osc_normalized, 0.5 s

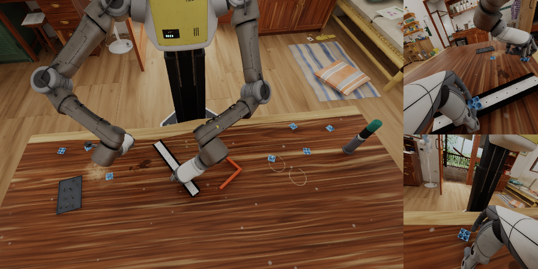R 441 -331 35, -19 -31 -93, -84 54 -1, 24, tips 15 23 122, 17 79 124, 7 47 80, -11 43 72. L 608 -64 47, -28 -19 -94, -53 85 -2, 11, tips 17 -31 122, 18 -70 123, 7 -48 72, -11 -45 63. Base. Camera 975 4 869, -56 4 -83, 10 99 -2

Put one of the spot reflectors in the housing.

[0.000, 0.000, 0.000, 0.000, 0.000, 0.000, 0.53, 0.000, 0.000, 0.000, 0.000, 0.000, 0.000, 0.000, 0.000, 0.000, 0.000, 0.000, 0.000, -0.001, 0.000, -0.020, 0.000, 0.000, 0.000, 1.00, 0.000, 0.000, 0.000, 0.000, 0.000, 0.000, 0.000, 0.000, 0.000, 0.000, 0.000, 0.000, 0.000, 0.000, 0.000]
